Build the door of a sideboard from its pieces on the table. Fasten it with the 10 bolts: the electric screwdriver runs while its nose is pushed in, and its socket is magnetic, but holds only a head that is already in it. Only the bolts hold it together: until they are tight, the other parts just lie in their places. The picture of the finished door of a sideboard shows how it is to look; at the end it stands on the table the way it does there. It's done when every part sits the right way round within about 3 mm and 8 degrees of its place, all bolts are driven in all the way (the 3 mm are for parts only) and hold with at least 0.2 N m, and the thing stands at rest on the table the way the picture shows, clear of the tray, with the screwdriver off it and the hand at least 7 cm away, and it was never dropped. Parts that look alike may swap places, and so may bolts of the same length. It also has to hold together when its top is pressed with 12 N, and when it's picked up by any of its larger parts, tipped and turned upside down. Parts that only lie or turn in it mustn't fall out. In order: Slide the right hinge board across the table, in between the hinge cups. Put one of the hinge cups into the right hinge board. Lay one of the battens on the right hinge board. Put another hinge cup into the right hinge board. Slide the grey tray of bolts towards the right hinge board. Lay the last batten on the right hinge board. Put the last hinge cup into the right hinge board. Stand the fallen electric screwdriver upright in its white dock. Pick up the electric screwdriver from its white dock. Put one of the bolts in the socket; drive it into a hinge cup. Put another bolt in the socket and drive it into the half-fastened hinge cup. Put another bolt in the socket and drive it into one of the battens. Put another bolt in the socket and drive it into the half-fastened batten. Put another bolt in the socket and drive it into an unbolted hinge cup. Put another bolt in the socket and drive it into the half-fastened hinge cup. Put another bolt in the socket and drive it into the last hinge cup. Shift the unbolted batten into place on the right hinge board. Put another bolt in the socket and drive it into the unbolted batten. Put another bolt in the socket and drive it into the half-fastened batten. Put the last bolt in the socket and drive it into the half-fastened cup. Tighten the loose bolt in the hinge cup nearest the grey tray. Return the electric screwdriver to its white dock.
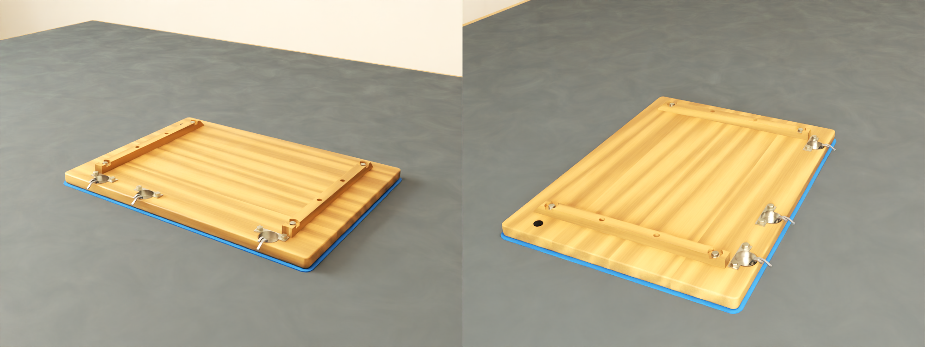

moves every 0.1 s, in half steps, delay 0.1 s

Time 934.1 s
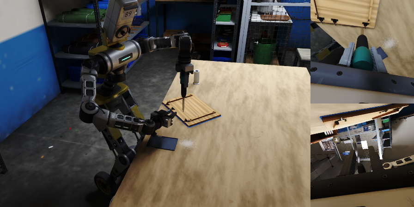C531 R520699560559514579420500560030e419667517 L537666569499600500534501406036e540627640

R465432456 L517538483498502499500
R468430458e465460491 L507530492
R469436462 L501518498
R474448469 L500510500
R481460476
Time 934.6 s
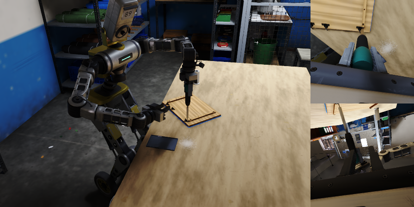C531 R510680547559514579420500560030e407656514 L541676566500600500532500405036e540632637

R488474484
R492484491
hold
L500498500
hold
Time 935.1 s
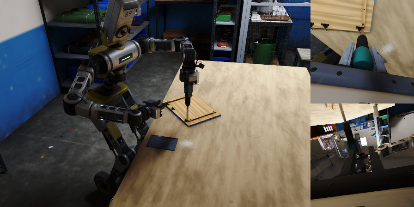C531 R507675543559514579420500560030e405654514 L541677566500600500532500405036e540632637

hold
hold
hold
hold
hold
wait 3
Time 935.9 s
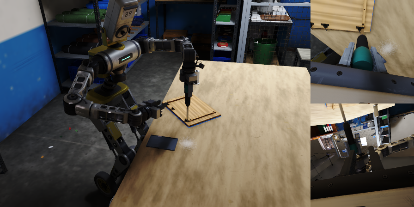C531 R507675543559514579420500560030e405654514 L541677566500600500532500405036e540632637

hold
hold
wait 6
L503500500
L504502501
L506506500
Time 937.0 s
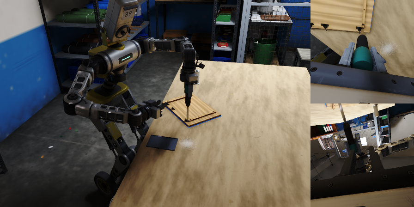C531 R507675543559514579420500560030e405654514 L542677566500600500532500405036e540633637

L504506498
L501506498
hold
L500500500
hold
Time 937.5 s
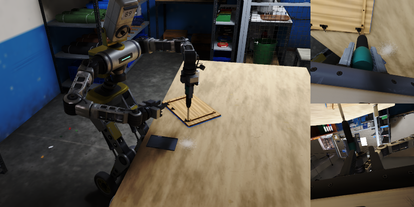C531 R507675543559514579420500560030e405654514 L542679566500600500532500405036e540634637

L500500500
hold
L502498501
L500498503
hold
L497498500
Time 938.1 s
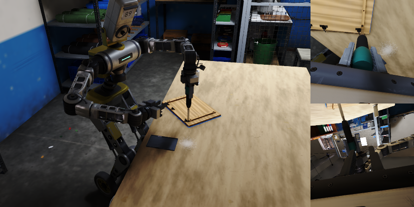C531 R507675543559514579420500560030e405654514 L542679566500600500532500405036e540634637

hold
L497498497
hold
L501500498
hold
